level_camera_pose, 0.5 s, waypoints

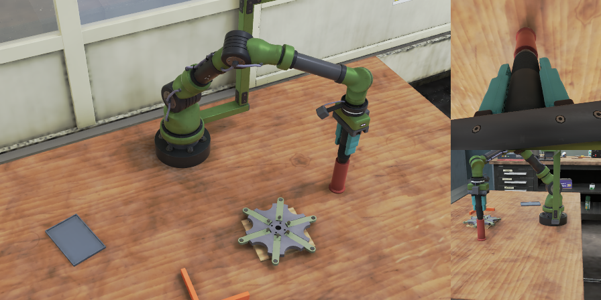R 355 1120 1245, 0 100 0, -45 0 89, 36. Camera 1290, 2 68 74, 100 -3 0
R589780561500600500455500589036

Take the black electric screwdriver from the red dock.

R589776561500600500455500589026
